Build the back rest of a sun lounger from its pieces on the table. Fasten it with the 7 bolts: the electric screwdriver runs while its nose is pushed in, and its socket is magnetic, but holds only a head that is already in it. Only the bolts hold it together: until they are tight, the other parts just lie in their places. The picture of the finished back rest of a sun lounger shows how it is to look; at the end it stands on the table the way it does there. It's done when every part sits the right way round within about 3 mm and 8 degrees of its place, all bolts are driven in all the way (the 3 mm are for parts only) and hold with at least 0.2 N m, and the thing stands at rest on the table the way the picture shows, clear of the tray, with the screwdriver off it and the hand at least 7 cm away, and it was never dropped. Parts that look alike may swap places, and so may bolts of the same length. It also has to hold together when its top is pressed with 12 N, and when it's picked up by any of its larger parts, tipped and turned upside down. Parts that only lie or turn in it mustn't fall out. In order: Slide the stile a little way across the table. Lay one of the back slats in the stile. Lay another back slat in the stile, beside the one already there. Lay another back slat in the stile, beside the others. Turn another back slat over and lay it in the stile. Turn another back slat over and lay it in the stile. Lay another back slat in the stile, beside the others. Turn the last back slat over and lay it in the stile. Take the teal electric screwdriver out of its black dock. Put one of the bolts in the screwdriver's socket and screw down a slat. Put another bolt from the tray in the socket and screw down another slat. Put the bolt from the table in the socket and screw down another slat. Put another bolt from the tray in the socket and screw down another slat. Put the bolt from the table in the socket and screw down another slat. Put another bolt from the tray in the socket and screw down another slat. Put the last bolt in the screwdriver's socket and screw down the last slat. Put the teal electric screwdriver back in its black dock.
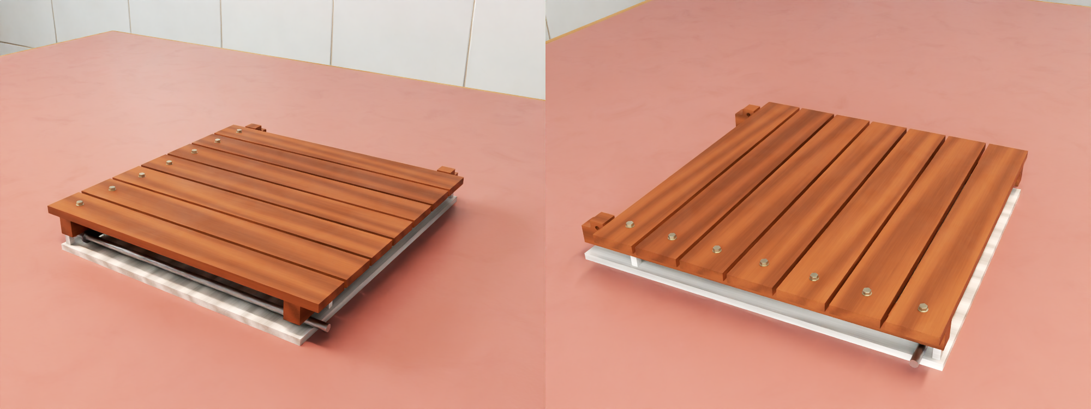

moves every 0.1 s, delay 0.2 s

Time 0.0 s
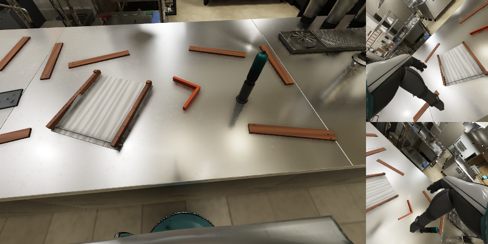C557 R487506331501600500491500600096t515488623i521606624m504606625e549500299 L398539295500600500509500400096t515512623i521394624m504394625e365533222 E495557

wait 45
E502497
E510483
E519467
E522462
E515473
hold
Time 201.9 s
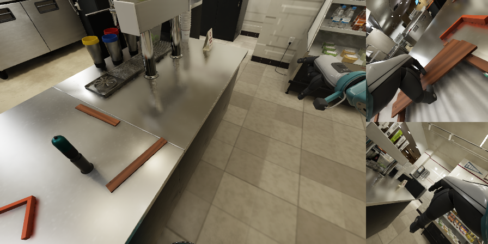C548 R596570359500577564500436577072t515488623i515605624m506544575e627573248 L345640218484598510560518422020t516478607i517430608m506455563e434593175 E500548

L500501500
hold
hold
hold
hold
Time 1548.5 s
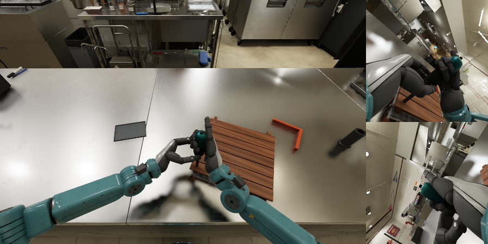C548 R501593320410461522525498597000t567596578i520529579m505525564e589610237 L512612317599493491491500400027t516475624i522432625m504434625e405600259 E500548

R501502500
hold
hold
hold
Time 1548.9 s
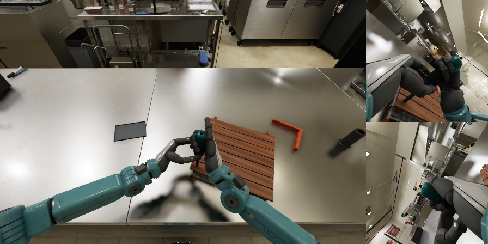C548 R501593319411461522525498597000t567596578i520529579m505525564e589610237 L512612317599493491491500400027t516475624i522432625m504434625e405600259 E500548

hold
hold
Re503498504
hold
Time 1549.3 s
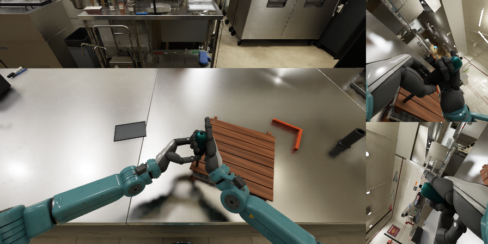C548 R501593319411461522525498597000t567596578i520529579m505525564e589610237 L512612317599493491491500400027t516475624i522432625m504434625e405600259 E500548

Li498528489
R500503500
hold
L500500500
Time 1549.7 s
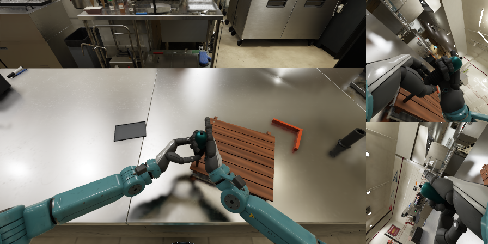C548 R501593319411461522525498597000t567596578i520529579m505525564e589610238 L512612317599493491491500400027t516475624i523432625m504434625e405600259 E500548

L501500500
hold
L500501500
Lm501512496
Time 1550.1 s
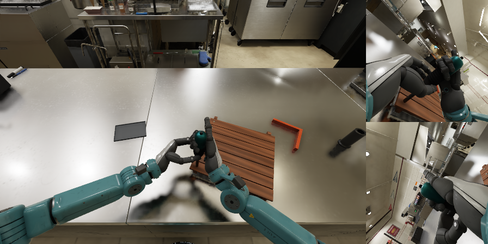C548 R501593319410461522525497597000t567596578i520529579m505525564e589610238 L512612317599493491491499400027t517475624i525432625m504434625e405600259 E500548

Li494528488
hold
Li498527489
L500503499i504525491m501512495
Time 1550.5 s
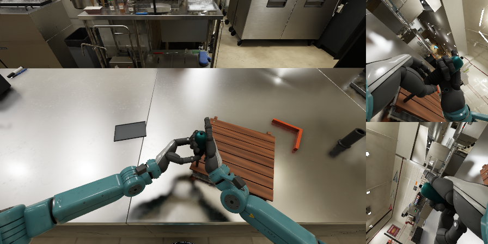C548 R501594319410461522525498597000t567596578i520529579m505525564e589610238 L512612317599493491491500400027t517475624i522432625m505434625e405600260 E500548

R501502500
R501503500
L500501500t502465486i503525491
hold
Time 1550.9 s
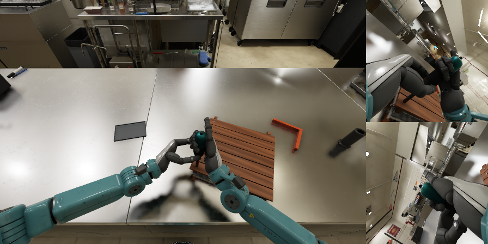C548 R501594319410461522525498597000t567596578i520529579m505525564e589610238 L512612317599493491491500400027t516475624i517433625m504434625e405600260 E500548

L500500500
Lt501465486
hold
hold
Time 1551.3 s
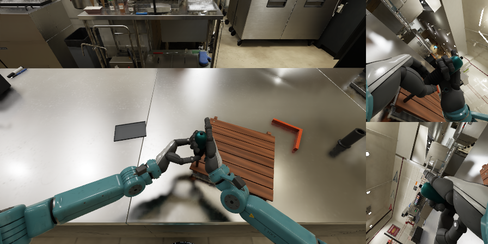C548 R501594319410461522525498597000t567596578i520529579m505525564e589610238 L512613317599493491491500400027t517475624i520433625m505434625e405600260 E500548

hold
Lt500465486
hold
R500502500 L500499500
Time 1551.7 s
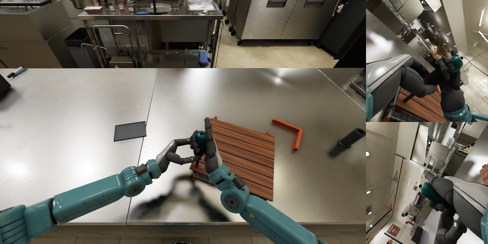C548 R501594319410461522525497597000t567596578i520529578m505525564e590609238 L512613317599493491491500400027t517475624i520433625m505434625e405600259 E500548

R500500501 L500497500t500466487i500524491m500511496
R500498501 L500496500t499483495i500512496m500506498
R501497500 L500495500t500501500i499500500m500501500
R501496500 Li499499500m500499500
L500495500t500501500i500499500m500499500
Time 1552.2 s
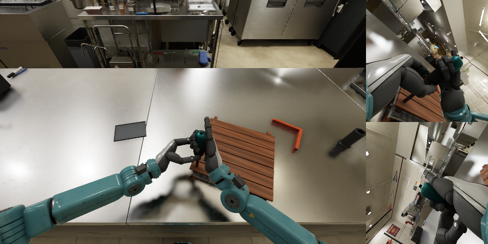C548 R501593320410462522525498597000t567596578i520529578m505525564e589610238 L512612317599494491491499400027t517475624i521433625m505434625e405600259 E500548

Lt501501500i501498500m500498500
Lt501502500i500497500m500497500
R499498499500499499500 L496500500t501508500i501491500m500491500
R499499498500497499500 L490501500t500512500i501487500m500486500
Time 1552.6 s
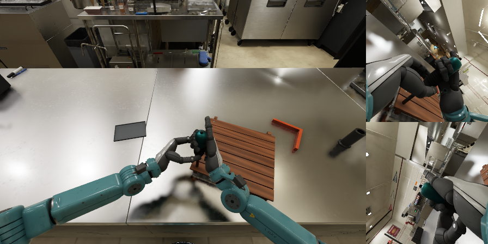C548 R502593320411461522525498597000t567596578i520529578m505525564e589610237 L512611317599493491491500400033t516478624i520430625m505432626e405600259 E500548

R500500498500496499500 L482502501t499509500i501491500m500490500
R500500499500496499500 L476503502t499504500
R499499499500496500500 L472504502t499500500
R500498499500496500500 L472503501
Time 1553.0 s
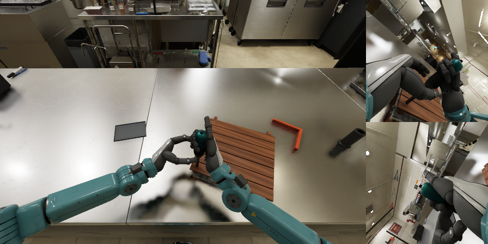C548 R501592319410461519522498598000t567596578i520530578m505525564e591609239 L508611317599493491491500400056t516489624i521418625m505419626e402597259 E500548

R500497500 L475502501
R500497500 L480501501
R500497500 L487501501
R500498500500502499500
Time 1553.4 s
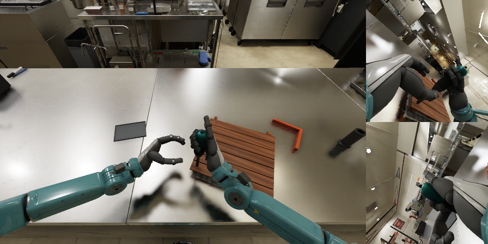C548 R501592318409461514517498599000t567596578i520530578m505525564e594607242 L497612318599493491491500400056t515489624i521418625m505418626e394591259 E500548

R501498501500503499500
R500498501
R500498501500502500500 L500500500
hold
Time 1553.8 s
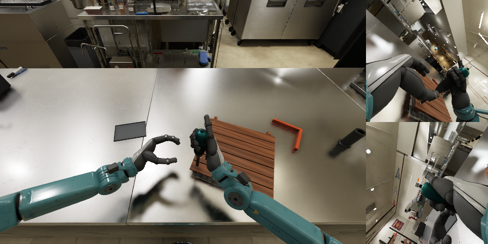C548 R501591319409461516519498598000t567596578i520530578m505525564e593608241 L493612318599493491491500400056t515489624i521418625m505418626e392589260 E500548

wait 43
R500499500
hold
hold
hold
hold
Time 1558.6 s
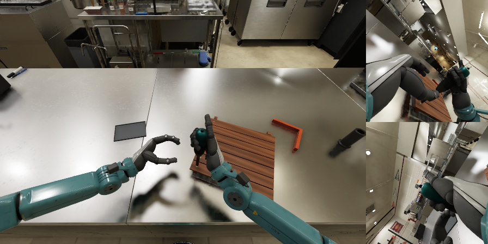C548 R502591319410461518520498598000t567596578i520530578m505525564e592608240 L493612318599493491491500400056t515489624i521418625m505418626e392589260 E500548

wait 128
R500499500 L499499500
R499496500 L496497502501499502500
R500493500 L491494504502498505500
R503489501 L484491506503496508500
R508486502500501499500 L478487509504495511500
R516487504500503499500 L473483512505494514500
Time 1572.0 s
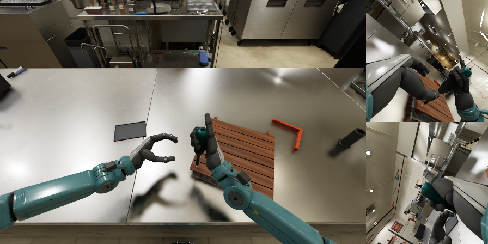C548 R502589319410461518520498598000t567596578i520530578m505525564e591608239 L491611319600498493493501400056t515489624i521418625m505418626e390588259 E500548

R526490507500505499500 L470482514506494516500
R537493509500507500500 L469482515507494516500
R545495511500509500500 L468482515507493516500
R549495513500510500500 L468482513506493515500
